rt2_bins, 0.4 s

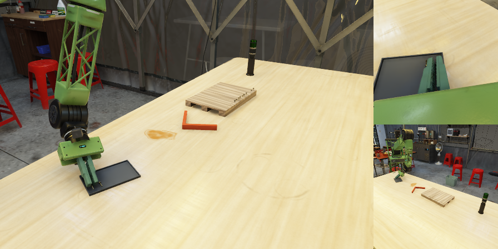R 592 -120 11, 5 -83 -55, -97 -16 16, 6. Base. Camera 527 -768 506, 42 78 -45, 88 -47 0

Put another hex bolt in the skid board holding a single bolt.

0 129 128 130 128 128 128 255 128 128 128
